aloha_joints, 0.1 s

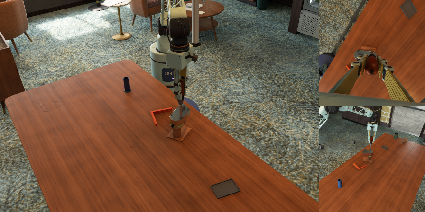R joints -2 42 67 0 71 -57, 956 24 292, 0 -1 -100, 85 -53 1, 36. Torso joints 21. Base. Camera 2319 -60 1161, -82 -2 -57, 2 100 -6
[-0.028, 0.729, 1.177, -0.004, 1.235, -0.987, 0.20, 0.021, 0.000, 0.000, 0.000]

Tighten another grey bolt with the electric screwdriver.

[-0.028, 0.732, 1.182, -0.004, 1.227, -0.986, 0.00, 0.021, 0.000, 0.000, 0.000]
